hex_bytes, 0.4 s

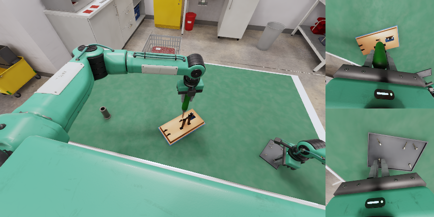R 616 757 182, 0 100 0, 50 0 87, 10. L 121 536 432, 0 100 3, 99 0 12, 33. Base. Camera 773, 0 82 57, 100 0 0

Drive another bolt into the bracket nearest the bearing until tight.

7FC80F8117F97E9800FFD8007FB7FF800800800C94800800800
